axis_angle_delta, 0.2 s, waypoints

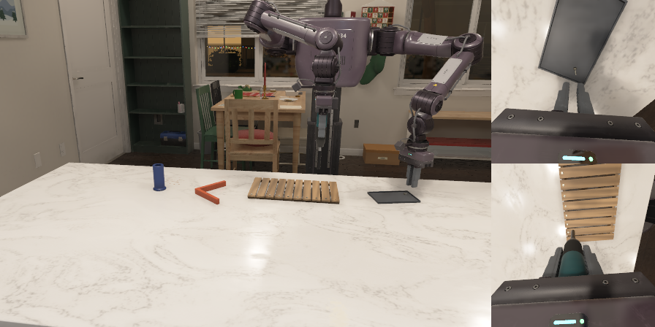R 527 -36 998, 0 0 -100, -100 -1 0, 33. L 427 291 805, 0 -1 -100, -86 -51 0, 12. Base. Camera 1772 -85 1273, -94 -15 -30, -16 99 0

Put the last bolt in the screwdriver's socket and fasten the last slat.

right position: 0.0 0.0 0.1; gripper: 0.0
left position: 0.0 0.0 0.0
base: 0.0 0.0 0.0
